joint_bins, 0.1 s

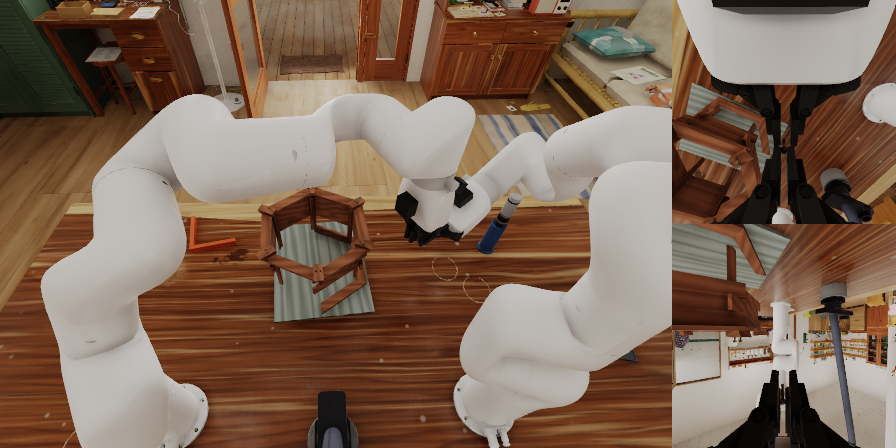R joints -18 5 4 129 45 105 32, 352 -214 237, -48 82 -31, -86 -50 0, 10. L joints 54 21 10 82 -4 77 4, 335 -182 273, 0 0 -100, -86 -50 0, 6. Camera -83 -3 804, 64 -2 -77, -4 -100 0

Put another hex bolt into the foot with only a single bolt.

127 129 127 126 127 129 128 34 127 125 128 131 128 128 127 0
